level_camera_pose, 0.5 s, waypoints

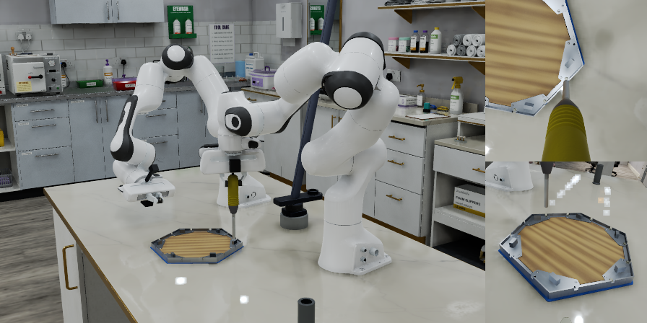R -311 604 1963, 61 29 -73, -74 -10 -66, 2. L -38 479 1733, -1 100 0, 98 1 18, 34. Camera 707, 0 23 97, 100 2 0
R422651741561529427426490434002 L490620683499600500598501518034

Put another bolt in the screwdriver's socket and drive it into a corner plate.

R423650738562526426423500436000 L490620683500600499598501519027
